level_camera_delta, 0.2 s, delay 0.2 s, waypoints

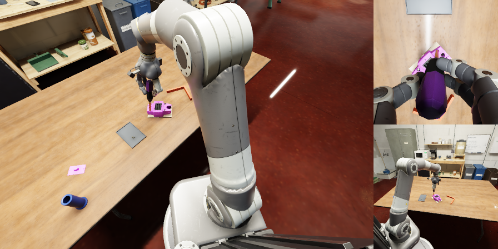R -178 526 571, -13 99 1, -70 -10 71, 22, tips 0 -26 175, 30 9 175, 0 19 176, -30 100 175. Base. Camera 723, 0 82 57, 100 0 0

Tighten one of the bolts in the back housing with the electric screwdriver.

R492499500500500494486t500522492i500494498m500471486r500500500 B500500500
